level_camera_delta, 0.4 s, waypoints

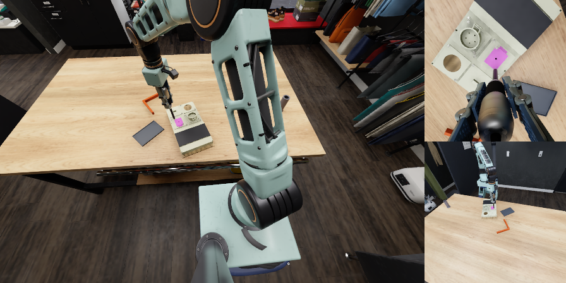R -208 483 495, 1 100 0, -18 0 -98, 30. Base. Camera 1427, 0 87 50, 100 0 0

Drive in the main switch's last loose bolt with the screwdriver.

R501502499500500500489 B500500500
